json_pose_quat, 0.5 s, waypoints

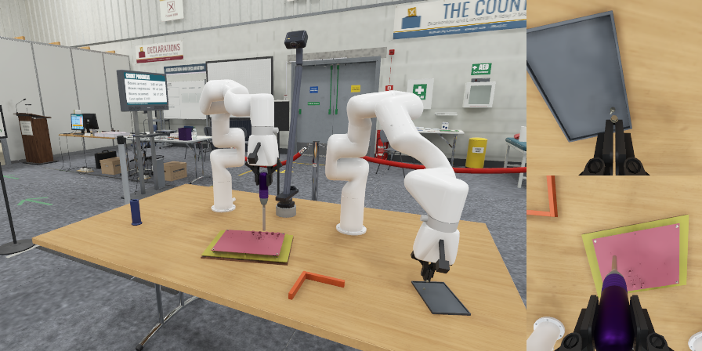R 425 92 289, 2 1 -100, 10 -99 -1, 31. L 428 619 65, -9 -11 -99, 19 -98 9, 2. Camera 1371 569 547, -87 -44 -23, -45 89 -1
{"right": {"position": [0.425, 0.092, 0.289], "rotation": [0.006, -0.999, -0.051, -0.011], "gripper": 0.031}, "left": {"position": [0.428, 0.619, 0.065], "rotation": [0.052, 0.993, 0.094, -0.048], "gripper": 0.002}}

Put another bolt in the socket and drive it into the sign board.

{"right": {"position": [0.398, 0.019, 0.319], "rotation": [0.004, -0.999, -0.050, -0.009], "gripper": 0.000}, "left": {"position": [0.421, 0.484, 0.106], "rotation": [0.204, 0.969, -0.136, -0.011], "gripper": 0.000}}
